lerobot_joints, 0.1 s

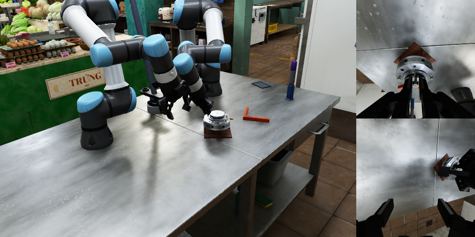R joints -9 -12 119 104 70 -9, 463 -264 231, -1 34 -94, 1 94 34, 85. L joints 48 30 81 90 110 138, 418 -51 144, 2 48 -88, -100 6 2, 13. Camera 1184 -959 673, -65 62 -43, 70 71 -4
{"right_j1.pos": -9.0, "right_j2.pos": -11.7, "right_j3.pos": 119.0, "right_j4.pos": 104.0, "right_j5.pos": 70.2, "right_j6.pos": -9.2, "right_grip.pos": 100, "left_j1.pos": 47.7, "left_j2.pos": 30.1, "left_j3.pos": 80.8, "left_j4.pos": 89.5, "left_j5.pos": 109.8, "left_j6.pos": 137.7, "left_grip.pos": 16}

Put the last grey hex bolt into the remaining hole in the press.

{"right_j1.pos": -9.0, "right_j2.pos": -11.7, "right_j3.pos": 119.0, "right_j4.pos": 104.0, "right_j5.pos": 70.2, "right_j6.pos": -9.2, "right_grip.pos": 100, "left_j1.pos": 47.5, "left_j2.pos": 29.8, "left_j3.pos": 81.8, "left_j4.pos": 90.5, "left_j5.pos": 109.9, "left_j6.pos": 137.5, "left_grip.pos": 0}
